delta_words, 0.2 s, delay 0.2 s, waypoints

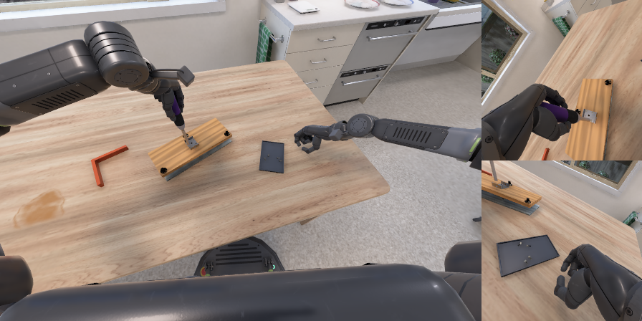R 242 526 391, -27 95 -15, -54 -2 84, 2, tips 17 35 106, 18 59 107, 6 43 74, -10 40 66, -22 39 60. L -195 336 383, -10 99 -3, -9 -4 -100, 23, tips 15 -26 124, 24 -64 125, 7 -64 125, -10 -43 56, -22 -42 51. Base. Head -3 53. Camera 560, 0 84 53, 100 0 0

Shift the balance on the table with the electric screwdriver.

R right 0 tipaway 0 close 1t500500500i500500500m500500500r500500498l500500499 L up 1 close 15t502476492i498515495m500507497r500500500l500500500 B500500499
